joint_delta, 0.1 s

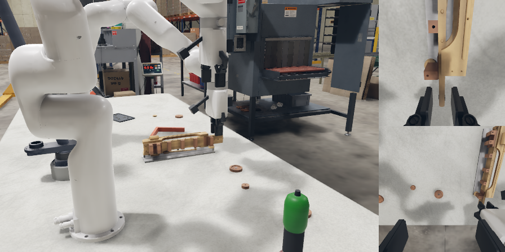R joints 66 -16 -37 119 -10 75 -147, 435 -158 1057, 0 0 -100, 0 100 0, 89. L joints 50 29 -19 103 12 49 -155, 533 15 848, 0 0 -100, 2 100 0, 26. Camera 37 -1019 1201, 34 90 -29, 94 -35 -1

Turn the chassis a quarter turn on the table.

L496509505503503487498492
